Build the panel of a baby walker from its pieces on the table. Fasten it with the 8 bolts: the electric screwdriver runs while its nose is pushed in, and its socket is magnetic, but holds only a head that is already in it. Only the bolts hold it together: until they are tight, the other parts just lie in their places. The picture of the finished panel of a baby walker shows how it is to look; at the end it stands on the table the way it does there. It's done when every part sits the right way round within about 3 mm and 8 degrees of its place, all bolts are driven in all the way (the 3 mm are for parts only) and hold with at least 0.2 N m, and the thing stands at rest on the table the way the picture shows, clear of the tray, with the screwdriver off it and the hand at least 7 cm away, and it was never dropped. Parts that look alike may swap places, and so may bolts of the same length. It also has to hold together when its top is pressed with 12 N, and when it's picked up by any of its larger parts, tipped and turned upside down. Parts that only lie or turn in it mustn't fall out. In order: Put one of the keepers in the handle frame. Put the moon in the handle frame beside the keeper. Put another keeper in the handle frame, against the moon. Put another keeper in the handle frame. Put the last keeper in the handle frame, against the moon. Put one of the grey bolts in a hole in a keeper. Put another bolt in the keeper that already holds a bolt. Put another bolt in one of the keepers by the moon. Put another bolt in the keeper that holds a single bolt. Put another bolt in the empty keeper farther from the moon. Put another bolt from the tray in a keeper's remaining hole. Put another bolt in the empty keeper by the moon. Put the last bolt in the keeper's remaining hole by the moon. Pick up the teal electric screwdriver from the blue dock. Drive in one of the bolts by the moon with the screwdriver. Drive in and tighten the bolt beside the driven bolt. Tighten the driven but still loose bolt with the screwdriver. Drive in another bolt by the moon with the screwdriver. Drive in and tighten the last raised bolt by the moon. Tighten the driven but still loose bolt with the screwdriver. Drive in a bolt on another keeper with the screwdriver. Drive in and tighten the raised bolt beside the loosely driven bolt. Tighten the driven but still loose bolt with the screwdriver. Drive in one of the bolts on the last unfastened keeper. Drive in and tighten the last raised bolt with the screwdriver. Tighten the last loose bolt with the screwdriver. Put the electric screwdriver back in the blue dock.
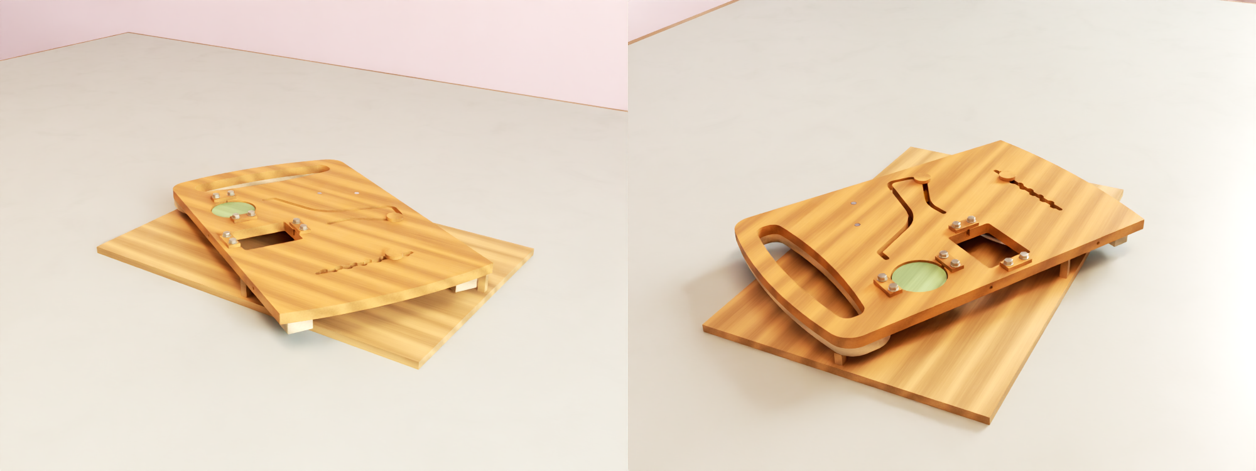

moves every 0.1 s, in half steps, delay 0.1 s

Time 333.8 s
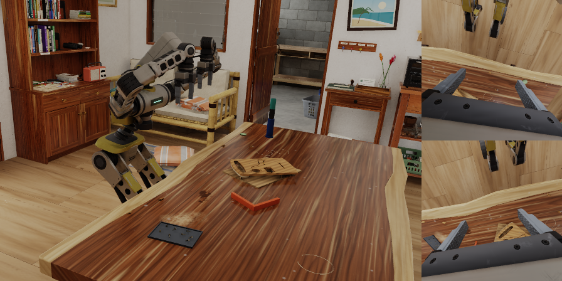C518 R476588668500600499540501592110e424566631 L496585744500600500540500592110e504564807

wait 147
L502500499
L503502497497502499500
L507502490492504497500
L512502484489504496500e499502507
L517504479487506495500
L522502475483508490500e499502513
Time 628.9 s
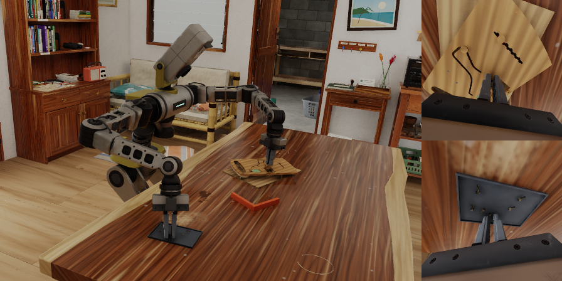C518 R480660508504594465599501515009e411593549 L575651652496600494571499430006e553587723

L499504503
L501504502
L503504503
hold
L506504499
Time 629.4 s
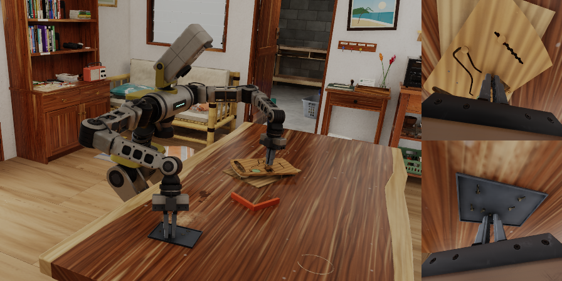C518 R480660508505594465599501515009e411593549 L575651653495600494571500429006e553587723

hold
L505504498
L505502498
L505504496
hold
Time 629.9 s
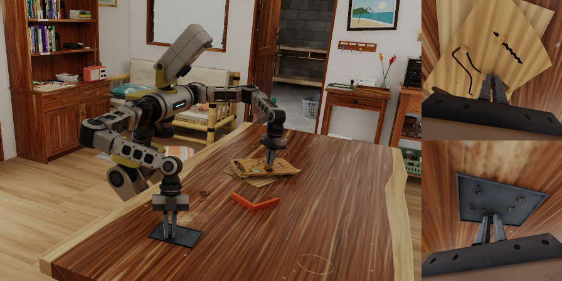C518 R480660508505594465599501515009e411593549 L575651652495600495571500429006e553587723

L500502496
L497502497
L495504498
L495504498
L494504501
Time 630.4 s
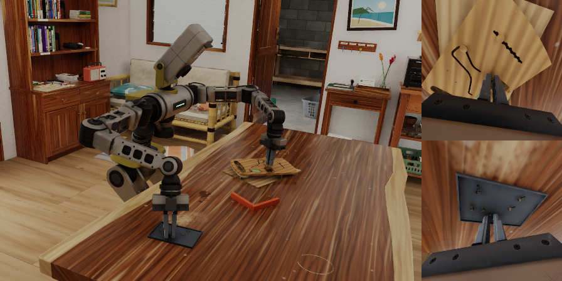C518 R480660508504594465599501515009e411593549 L575651652496600495571499430006e553587723

L495504502
L495504502
L495502504
L498504505
L502504505
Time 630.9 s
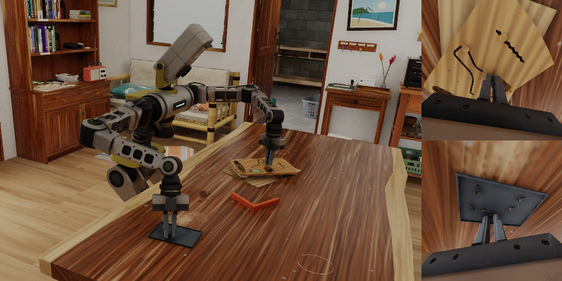C518 R480660508504594465599501515009e411593549 L574651653495600494571499430006e553587723

L504504505
L506504504
L509504505
hold
L507504501
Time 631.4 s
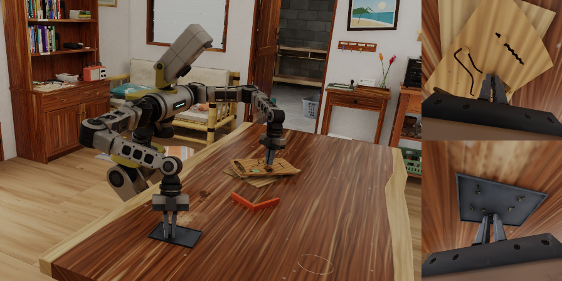C518 R480660508505594465599501515009e411593549 L575651653495600494571500429006e553587724

hold
L506504499
L508504499
L510504498
L509502496
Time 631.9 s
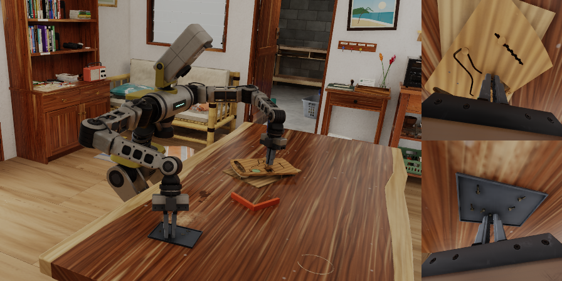C518 R480660508505594465599501515009e411593549 L575651653494600495571500429006e553587723

L506502499
L498502501
hold
L500502500
L500504500
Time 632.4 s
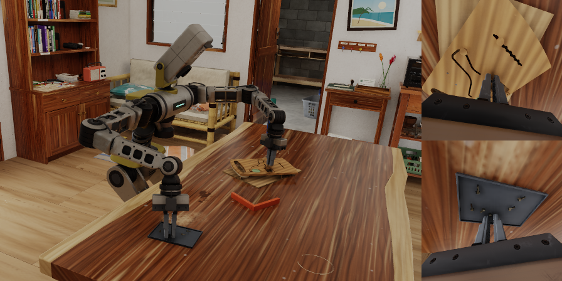C518 R480660508504594465599501515009e411593549 L576652653495600495571499430006e553587723

hold
L500506500501500497500
hold
hold
L500506500500500500500
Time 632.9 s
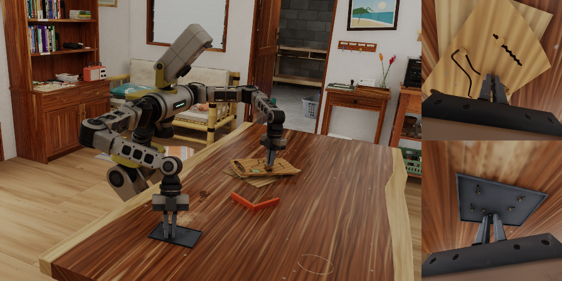C518 R480660508505594465599501515009e411593549 L576652653497600495571499429006e553587723

hold
hold
L500504500
hold
hold
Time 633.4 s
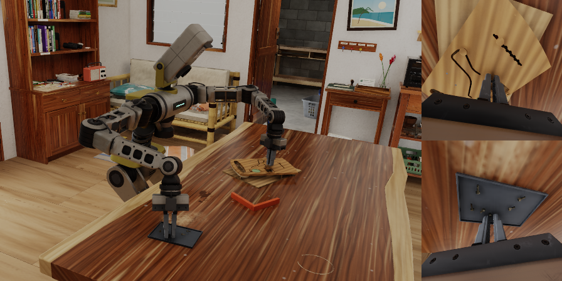C518 R480660508504594465599501515009e411593549 L576652653497600495571499429006e553587724

L501504502
L503504501
L502504499
L501504497
hold
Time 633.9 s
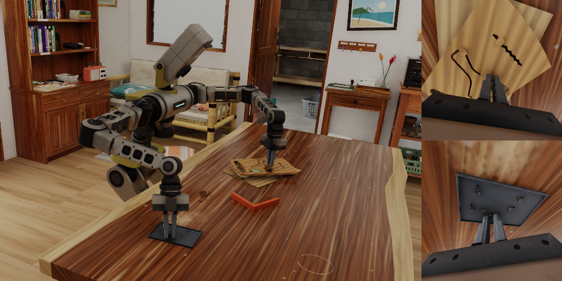C518 R480660508505594465599501515009e411593549 L576652653496600495571499429006e553587723

hold
L499504498
L497502499
hold
L496504502
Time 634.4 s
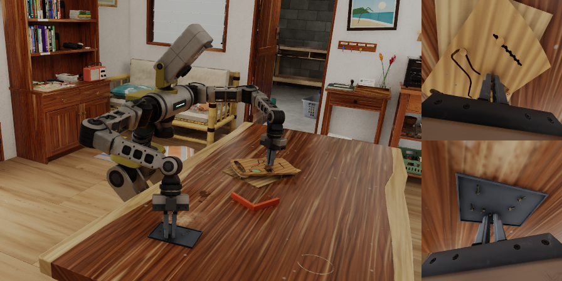C518 R480660508504594465599501515009e411593549 L576652653497600495571498430006e553587723

hold
L497504503
hold
L500504504
L502504504
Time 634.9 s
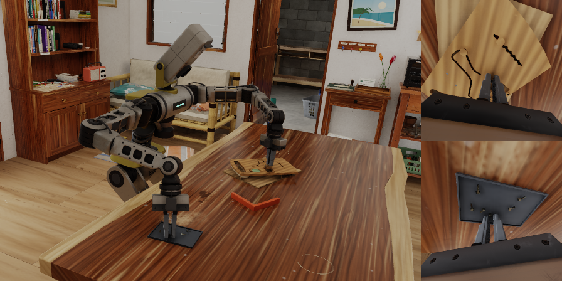C518 R480660508504594465599501515009e411593549 L576652653497600494571498430006e553587724

L503504503
L505504502502500499500
hold
L507504501
L511504500
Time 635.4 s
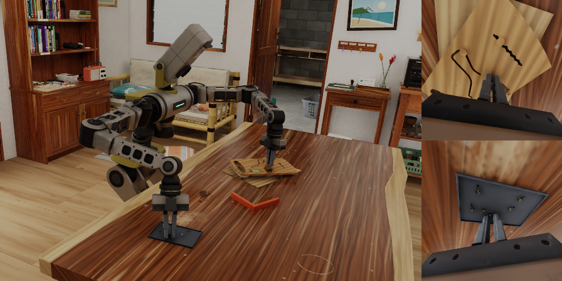C518 R480660508505594465599501515009e411593549 L576652653496600494571498429006e553587724

L510504498
L508504499
L504504500
L503504501499500498500
hold
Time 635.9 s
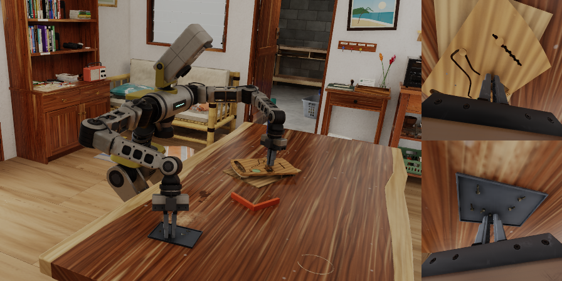C518 R480660508505594465599501515009e411593549 L576652653496600495571499429006e553587723

L503502501
hold
L503504501
L501504502
hold
hold
L500504500
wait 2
L497504499
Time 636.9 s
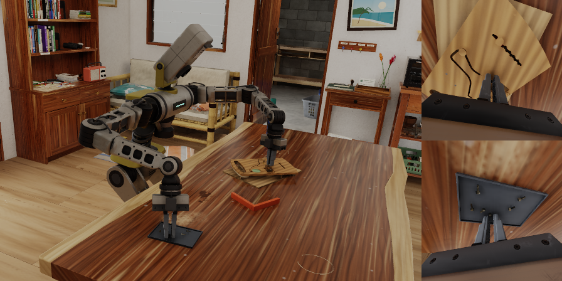C518 R480660508504594465599501515009e411593549 L576652653497600494571498429006e553587724

hold
L495504498
L494504496
L492504497
L488504499
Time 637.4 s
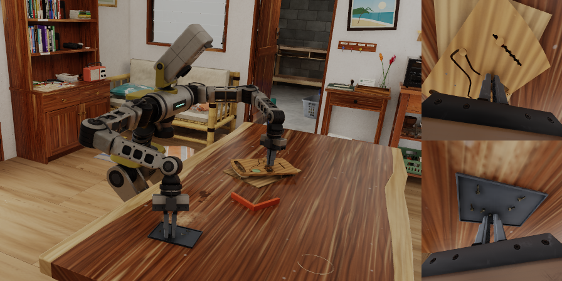C518 R480660508504594465599501515009e411593549 L576652653498600495571498429006e553587724

R500500500 L500500500500500500500
hold
hold
hold
hold
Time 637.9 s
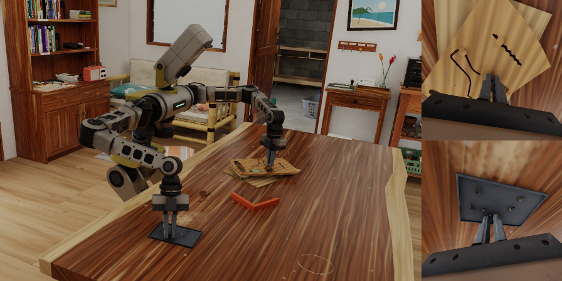C518 R480660508504594465599501515009e411593549 L576652653498600495571498429006e553587724

hold
hold
hold
hold
hold
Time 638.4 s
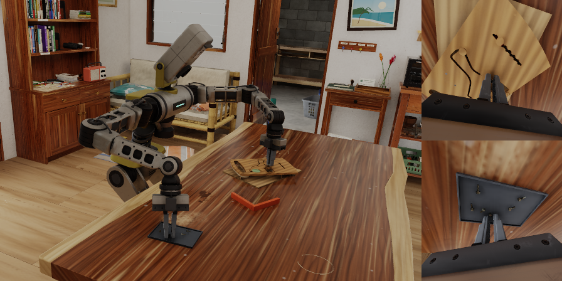C518 R480660508504594465599501515009e411593549 L576652653498600495571498429006e553587724

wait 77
L500500500500500500507
hold
hold
L497502499
L495502498
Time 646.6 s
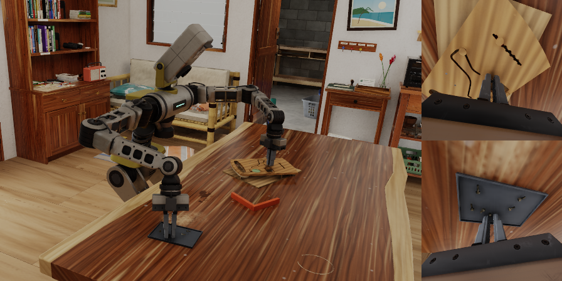C518 R480660508504594465599501515009e411593549 L576652653498600495571498429006e553587724

L497502497
L498502496
L498504496
L497504497
L497504499
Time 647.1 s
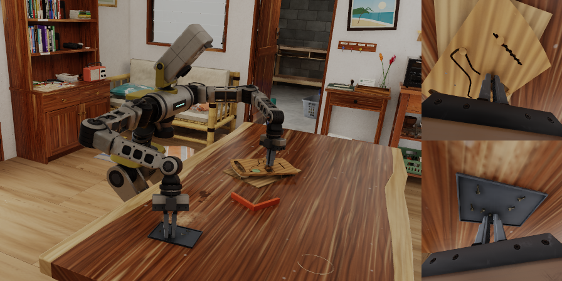C518 R480660508504594465599501515009e411593549 L576652653498600495571498430007e553587723

hold
L498504501
hold
hold
hold
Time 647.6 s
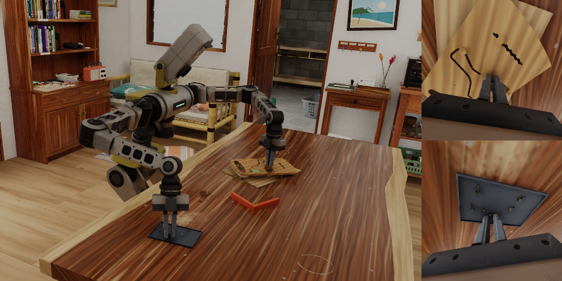C518 R480660508504594465599501515009e411593549 L576652653498600494571497429007e553587724

hold
hold
hold
hold
hold
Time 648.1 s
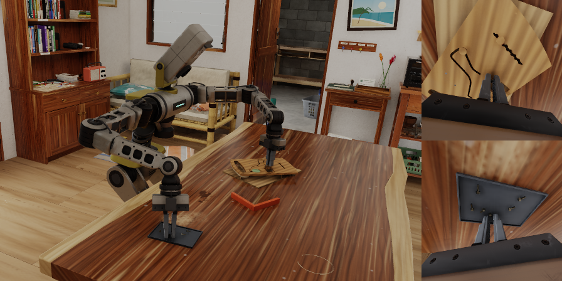C518 R480660508504594465599501515009e411593549 L576652653498600494571497429007e553587724

hold
hold
hold
hold
hold
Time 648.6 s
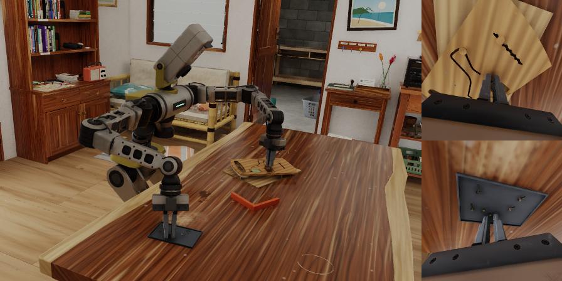C518 R480660508504594465599501515009e411593549 L576652653498600494571497429007e553587724

hold
hold
hold
hold
hold
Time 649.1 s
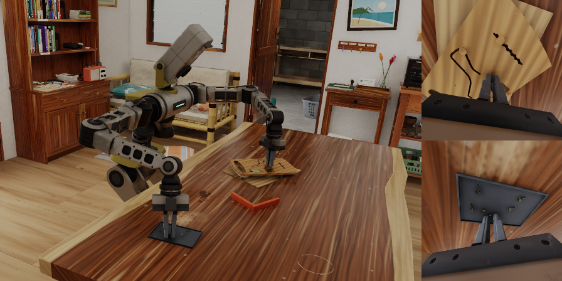C518 R480660508504594465599501515009e411593549 L576652653498600494571497429007e553587724

hold
hold
hold
hold
hold
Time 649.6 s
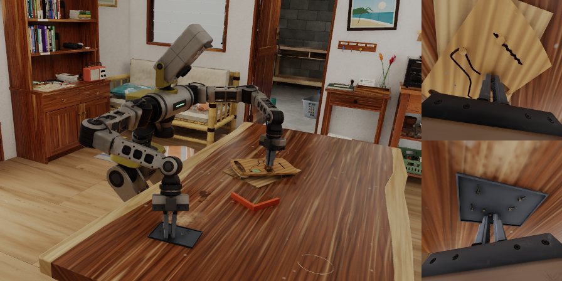C518 R480660508504594465599501515009e411593549 L576652653498600494571497429007e553587724

hold
hold
hold
hold
hold
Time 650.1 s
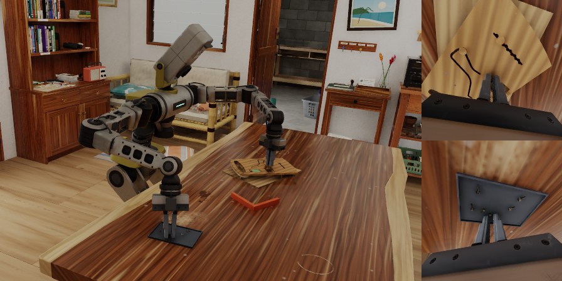C518 R480660508504594465599501515009e411593549 L576652653498600494571497429007e553587724

hold
hold
hold
hold
hold
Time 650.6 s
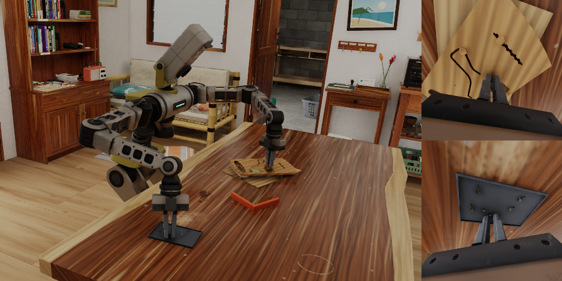C518 R480660508504594465599501515009e411593549 L576652653498600494571497429007e553587724

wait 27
R500500500500500500490 L500502500500500500515
L500502500500500500507
hold
hold
R500498500
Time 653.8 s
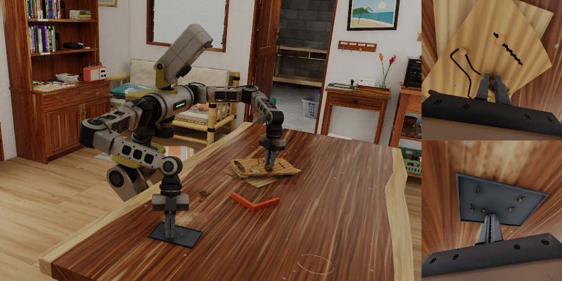C518 R480660508504594465599501515001e411593549 L576652653498600494571497429014e553587724

R500486500 L500490500
R502470504 L500478500501496502500
R509450516500502500500 L506460499501478502500
R522440530 L513450499501458502500
R538452551503504501500 L525456498499442503500
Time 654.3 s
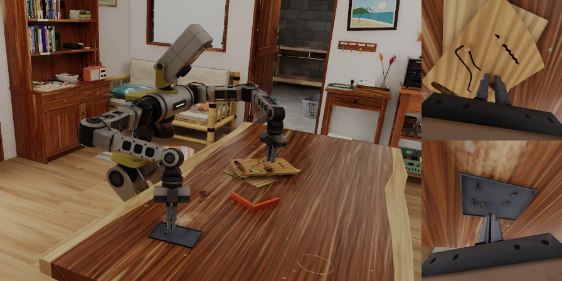C518 R481652510504594465599501514001e410593550 L577646653498600494578498438014e553585724

R550472570503506501500 L537472495499436503500
R560488581505508502500 L533488496501448502500
R563496584507508501500 L521498497501468502500
R566504585509506500500 L511502500500484500500
R566506585509506500500
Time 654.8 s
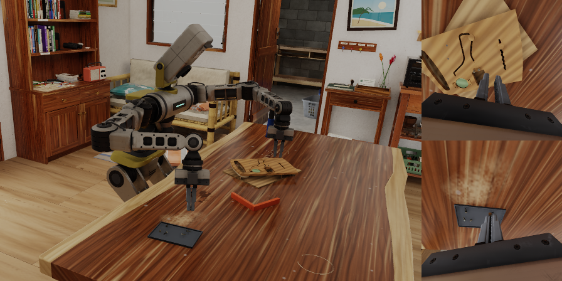C518 R496646530502595469600501508001e421595547 L584641652498600494597500477014e553582721

R565504587511506500500e575512496
R562502591513506501500
R561502589515506500500
R564502586515506500500
R566498587517506499500e582508512
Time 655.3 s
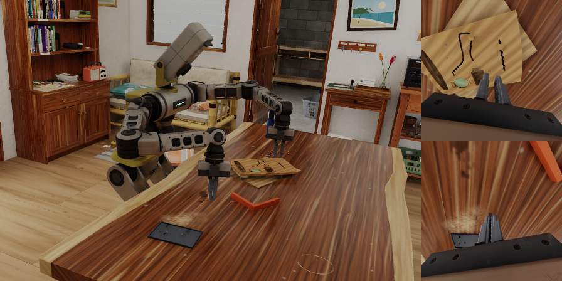C518 R513647554500598480600500503001e441600546 L584641652499600494597500478014e553582721

R565498589520506500500
R567498588522506499500
R567500588522506499500
R564502586523506498500
R560504583525506498500
